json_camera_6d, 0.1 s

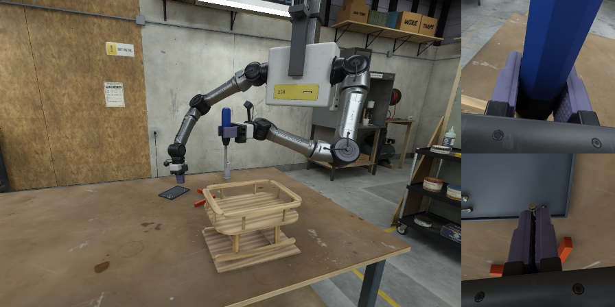R -277 153 1206, 8 98 18, 37 -19 91, 2. L -25 -81 804, -85 12 -51, -52 -23 82, 32. Base. Camera 519, 3 -97 -25
{"right": {"position": [-0.277, 0.153, 1.206], "rotation": [-0.927, 0.010, 0.375, 0.366, -0.195, 0.910], "gripper": 0.002}, "left": {"position": [-0.025, -0.081, 0.804], "rotation": [0.020, -0.967, -0.254, -0.520, -0.227, 0.824], "gripper": 0.032}, "base": [0.000, 0.000, 0.000]}

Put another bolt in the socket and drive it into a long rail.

{"right": {"position": [-0.262, 0.142, 1.192], "rotation": [-0.781, 0.042, 0.623, 0.610, -0.160, 0.776], "gripper": 0.005}, "left": {"position": [-0.023, -0.100, 0.850], "rotation": [0.020, -0.967, -0.254, -0.512, -0.228, 0.828], "gripper": 0.020}, "base": [0.000, 0.000, 0.000]}
